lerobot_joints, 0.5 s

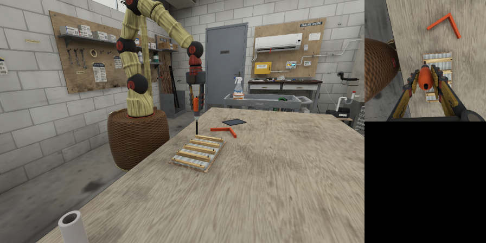R joints 0 -14 30 117 0 45 94, 413 0 957, 2 0 -100, 100 -8 2, 33. Torso joints 141. Base. Camera 712 -817 1141, -41 86 -29, 91 42 -3
{"j1.pos": 0.3, "j2.pos": -13.8, "j3.pos": 30.3, "j4.pos": 117.3, "j5.pos": 0.2, "j6.pos": 45.4, "j7.pos": 94.3, "grip.pos": 25, "t1.pos": 140.7, "forward.pos": 0.0, "left.pos": 0.0, "turn_left.pos": 0.0}

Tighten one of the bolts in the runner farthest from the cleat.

{"j1.pos": 0.1, "j2.pos": -13.8, "j3.pos": 30.6, "j4.pos": 117.5, "j5.pos": 0.2, "j6.pos": 44.8, "j7.pos": 94.5, "grip.pos": 18, "t1.pos": 140.6, "forward.pos": 0.0, "left.pos": 0.0, "turn_left.pos": 0.0}
